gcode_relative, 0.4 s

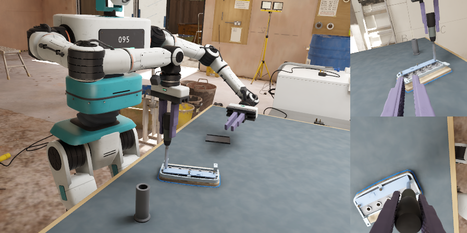R 365 14 173, 0 1 -100, -100 -1 0, 34. L 424 329 132, 19 -96 -20, -98 -18 -5, 15. Base. Camera 1008 -716 566, -61 72 -33, 75 66 6

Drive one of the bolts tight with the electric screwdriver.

T1 G91 G1 X0.0 Y0.0 Z0.0 A0.0 B0.0 C0.0 S24.0
